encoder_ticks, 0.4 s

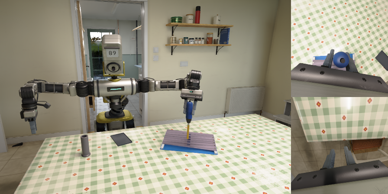R joints 62 100 -56 112 -83 94 -86, 309 -468 142, 0 0 -100, 98 18 0, 30. L joints 94 66 -72 87 -80 82 -19, 524 339 240, 38 -33 -86, -66 -75 0, 33. Torso joints 308. Base. Camera 1322 -116 554, -93 25 -25, 26 96 0
2752,3181,1413,3319,1099,3116,1064,30,3112,2804,1226,3042,1142,2981,1836,33,308,0,0,2048

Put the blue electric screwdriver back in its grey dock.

2752,3181,1412,3319,1100,3115,1064,30,3127,2745,1235,3187,1110,2974,2024,0,308,0,0,2048
